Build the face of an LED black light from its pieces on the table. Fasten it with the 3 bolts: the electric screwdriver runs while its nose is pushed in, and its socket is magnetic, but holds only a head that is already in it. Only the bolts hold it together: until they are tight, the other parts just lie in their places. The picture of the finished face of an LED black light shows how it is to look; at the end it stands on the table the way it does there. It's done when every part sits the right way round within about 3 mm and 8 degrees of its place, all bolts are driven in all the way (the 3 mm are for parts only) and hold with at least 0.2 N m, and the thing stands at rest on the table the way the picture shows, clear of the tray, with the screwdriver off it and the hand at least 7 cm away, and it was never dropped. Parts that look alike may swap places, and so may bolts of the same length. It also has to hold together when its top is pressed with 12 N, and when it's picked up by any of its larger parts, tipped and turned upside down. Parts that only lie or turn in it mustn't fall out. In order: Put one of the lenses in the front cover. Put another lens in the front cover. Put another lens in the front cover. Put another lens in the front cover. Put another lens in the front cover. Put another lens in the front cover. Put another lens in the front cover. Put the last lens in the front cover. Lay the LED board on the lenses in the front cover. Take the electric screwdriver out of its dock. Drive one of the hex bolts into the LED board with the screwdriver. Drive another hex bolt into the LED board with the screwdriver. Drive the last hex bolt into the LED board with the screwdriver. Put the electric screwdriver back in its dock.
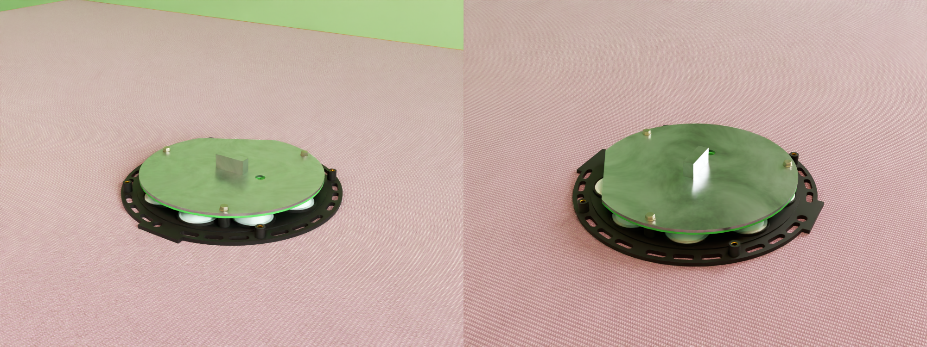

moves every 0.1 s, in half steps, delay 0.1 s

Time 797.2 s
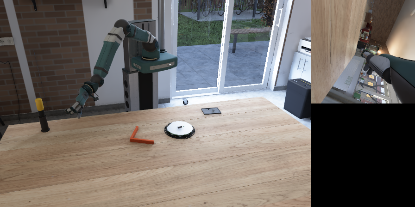C526 R380655543415543470529489405000t565596579i523580605m505584611e448570640

R409498555502512510500
R411502558504512510500
R414506559504512510500
R422514556502512510500
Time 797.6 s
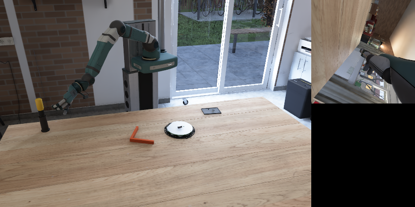C526 R358655556409537480519494402000t565596579i523580605m505584611e438573645

R442524545501510507500
R467532527
R486530512502502501500
R496516505
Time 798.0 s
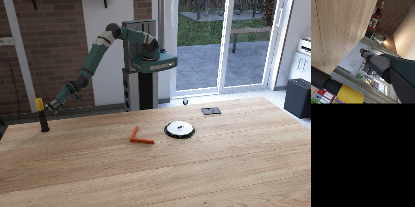C526 R348659564407534485514496401000t565596579i523580605m505584611e434577647

hold
hold
hold
hold
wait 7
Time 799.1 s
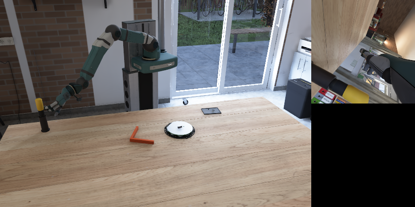C526 R348661565407534486514496401000t565596579i523580605m505584611e434579646

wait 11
R494502500
R480506500500502500500
R466512503500504500500
R458514502500504500500
R455516503500504500500
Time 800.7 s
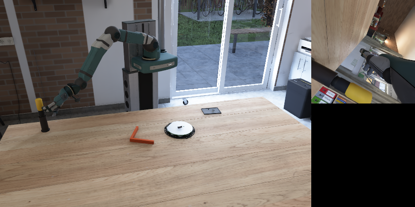C526 R344663565407533487512496401000t565596579i523580605m505584611e432582647

R455516503499504502500
R456516506499504502500
R459516509500506500500
R462514512
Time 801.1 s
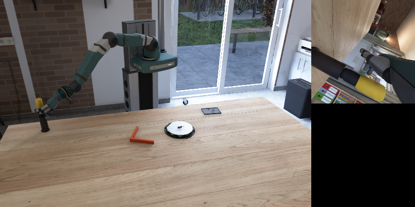C526 R334666566406533491509496400000t565596579i523580605m505584611e428590647

R469512513500504500500
R477510512500504500500
R482506512
R486502512500502500500
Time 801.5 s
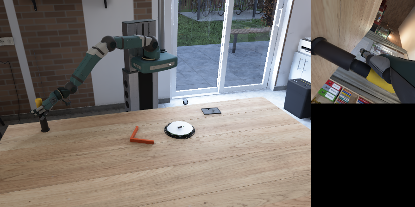C526 R327669569406533494505497400000t565596579i523580605m505584611e425596648

hold
hold
Rt500499501i499490495m500489495
Ri499487493m500485492
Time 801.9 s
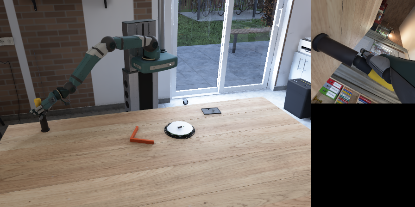C526 R325669570406533495504496400000t564596579i523580605m505584611e425596649

Ri499488492m500486492
Ri500489491m500488491
Ri500498498m500498498
Ri500497498m500497498
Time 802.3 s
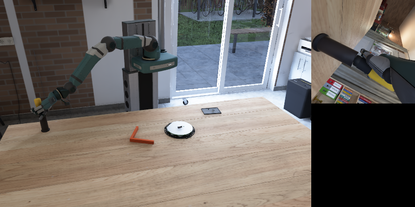C526 R325669570406533495504496400000t563596579i523564594m505566599e425596649

Ri500497497m500497497
hold
Ri500496496m500495495
Ri500495495m500495494
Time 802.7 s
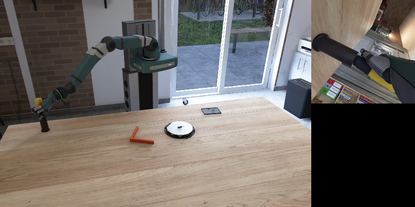C526 R325669570406533495504496400000t564596579i523561592m505563596e425596649

Ri500495494m500495493
Ri500495494m500495493
Rm500496494
Ri499496494m500497494
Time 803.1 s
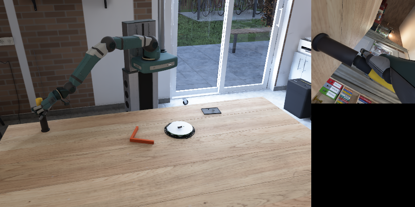C526 R325669570406533495504496400000t564596579i523558590m505557589e425596649

Ri499496494m500497494
Rm500497494
Ri500496495m500497494
Ri500496495m500497494
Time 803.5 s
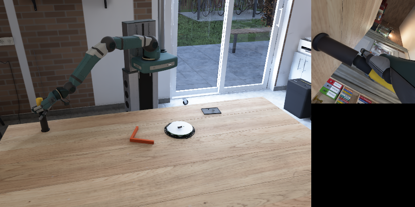C526 R324669570406534495504496400000t564597578i522555589m505553586e425596649

Ri500496494m500497494
Rm500497494
Ri500496494m500498493
Rm500498493
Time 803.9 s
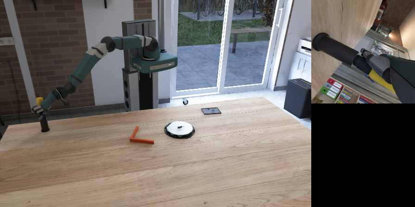C526 R324669570406534495504496400000t564597578i522553588m505550585e425596649

Rm500498493
Ri500497494m500498493
Ri500497494m500498493
Ri500497494
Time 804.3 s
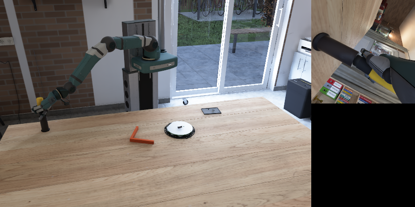C526 R324669571406534495504496400000t563597578i522552587m505549584e425596649

Rm500498493
Ri500497493m500498492
hold
R502500496i500497493
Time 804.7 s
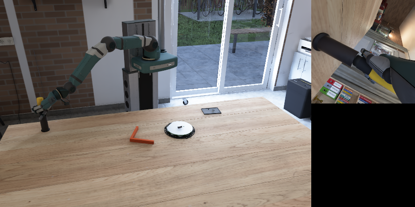C526 R324669571406534495504496400000t563597578i522550587m505547583e425596649

R500496494506498500500i500497493m500499492
R500494489513496501500
R499490487515496500500i500497493m500499492
R501482487513496499500m500499492
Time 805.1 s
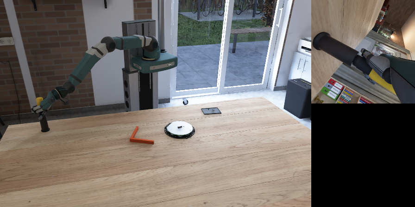C526 R324669569406534496505502400000t563598578i522548586m505544582e425597649

R500466489509496499500i500497493m500499492
R501454492504498500500i500498492m500500491
R502444494i500498492m500500491
R501438498i500498492m500500491
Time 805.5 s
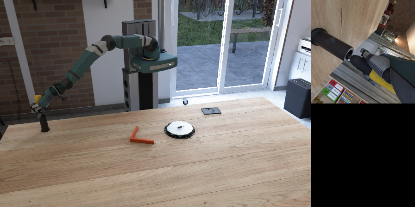C526 R323662568406535496507508401000t563597579i522545585m505542581e426591649

R498436499m500500491
R500438500i500498492m500500491
R502436501m500500491
R504442502501500498500i500498492m500501490
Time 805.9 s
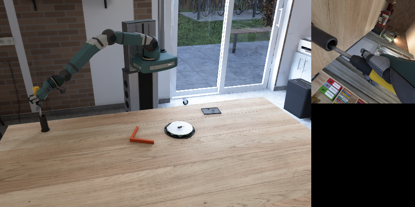C526 R323649568406535496507508401000t563597579i521544584m505540579e428582651

R502452501i500498491m500501490
R502468501m500501490
R500484500
Rm500501490
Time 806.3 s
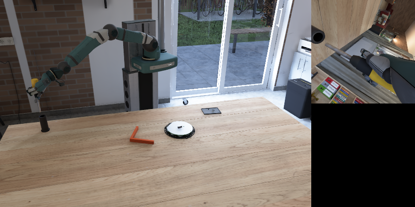C526 R324640568406535496507508401000t563597579i521542583m505539578e429578652

Ri500499491
hold
R502498501m500501490
hold
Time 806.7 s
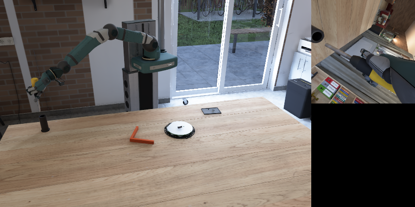C526 R324640568406535496507508401000t563597579i521542583m505538578e429578652

R502498501i501499491
Rm500502490
hold
Ri500499491
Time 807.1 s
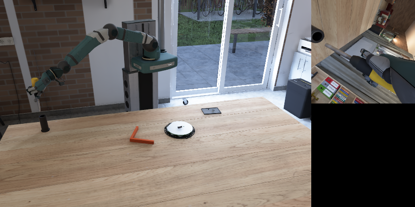C526 R324640568406535496507508401000t563597579i522541582m505538577e429578652

hold
hold
Rm500502490
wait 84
R502496501
R502478501
R504458502497500497500
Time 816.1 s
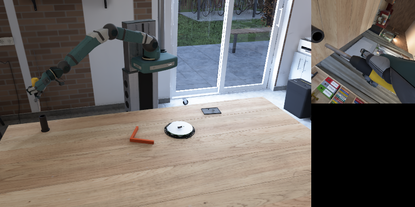C526 R324639568406535496507508401000t563596579i521541582m505537577e429577652

R511446511490504492500
R519448523482508486500
R523466533475512481500
R527486539473514478500
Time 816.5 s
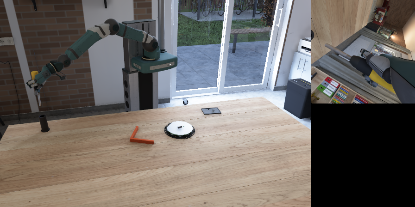C526 R326630571408539497504501400000t563596579i521541582m505537577e431569655

R529500540473514478500
R529508540472514479500
R529512538472514479500
R531516539472512479500i500499491
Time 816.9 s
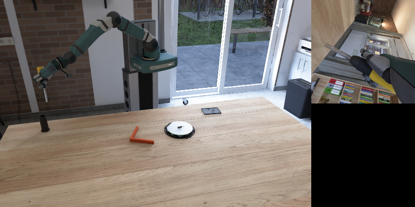C526 R333631580416554496491477403000t563596579i521541582m505537577e436559660

R533518540472512479500
R533518540470512479500
R535520536470512479500m500502490
R537524535473512478500
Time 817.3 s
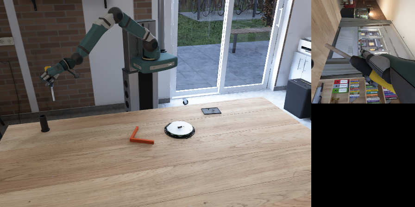C526 R341635588424564490477459412000t563596579i521540582m505537577e438554664

R537526535472512479500i500499490
R540526534472510479500
R541528532470510479500m500502489
R541530530470510479500
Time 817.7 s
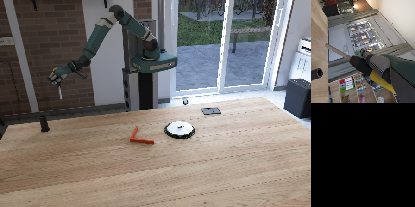C526 R350641595433572481463445425000t563596579i521540582m505537577e439551666

R542532529470510479500
R545530528470508479500
R546530526470508479500
R546530524472508479500
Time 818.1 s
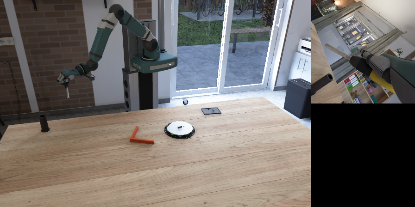C526 R359647599442575469450437440000t563596579i521540582m505536577e439551666

R546534519472506479500
R546534515470506479500
R547534513470506479500
R549536512470504479500
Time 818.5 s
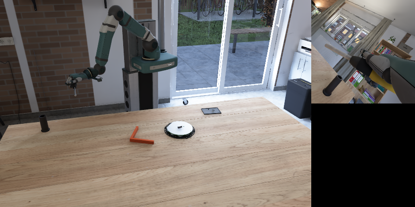C526 R370656603453575453436434460000t563596579i521540582m505536577e437555664

R551534508470504479500
R552530506470502479500
R550530504470502479500
R551532502471500477500
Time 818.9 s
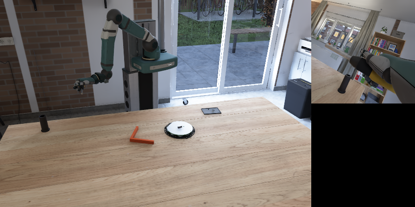C526 R382662605463568437425438477000t563596579i521540582m505536577e435560659

R552530500471500477500
R553528498471498477500
R551530498473498478500
R547534496474498478500
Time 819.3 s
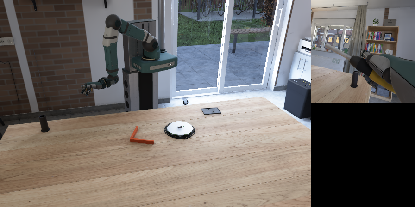C526 R393669604474558423415448490000t563597579i521540582m504536576e434568653

R534538497482498486500
R519538497492498492500
R509524499497498497500
R504508500
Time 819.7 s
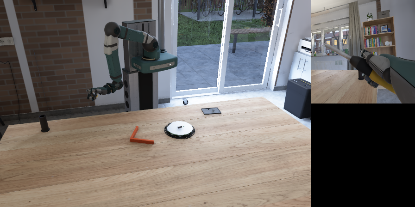C526 R399676603479551417411455494000t563597579i521540582m504536576e432576649

hold
hold
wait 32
R500498500502500501500
R512498497506496500500
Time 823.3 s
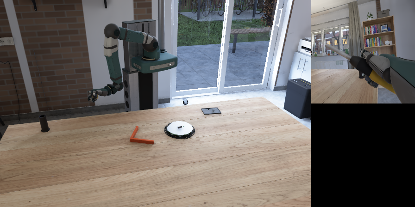C526 R400677603480551416411455494000t563597579i521540582m504536576e432577649

R528496490513492501500
R546494483519488501500
R561492478523484501500
R567488474527480503500
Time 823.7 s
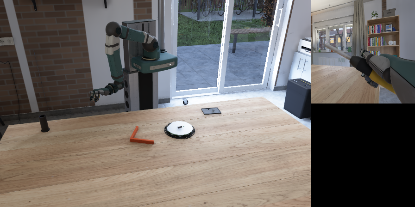C526 R407677601485559421412455483000t563597579i521540582m504536576e438571647

R570488473529478503500
R573488472529476503500
R573490472528476505500
R572490474528476505500
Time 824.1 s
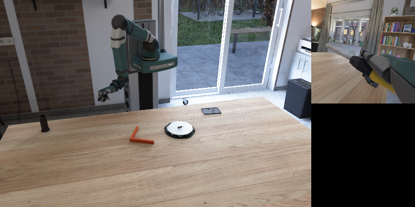C526 R422675596495574433418458460000t563597579i521540582m504536576e449561646

R569488475526474505500
R569484475526474506500
R569484475526474506500
R568486477526474506500
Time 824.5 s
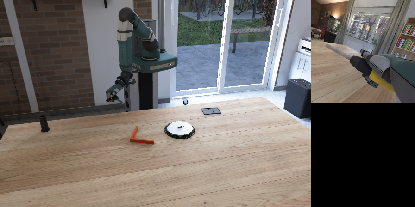C526 R437673591502586449430464438000t563597579i521540582m504536576e460551649

R568488477524472506500
R570488477523472507500
R571488480523472507500
R569488479521472507500
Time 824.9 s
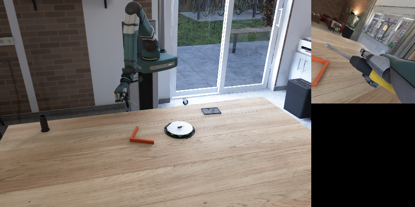C526 R451672587505594466447474420000t563597579i521540582m504536576e470545652

R568488479520472509500
R570490477520470509500
R572490478520470509500
R571490480518470508500
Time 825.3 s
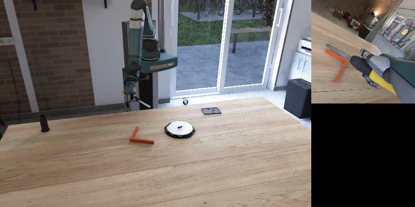C526 R463670584505598480465483408000t563597579i521540582m504536576e475542654

R571490482518470508500
R573494481518470508500
R573496481517470507500
R575498482516470509500
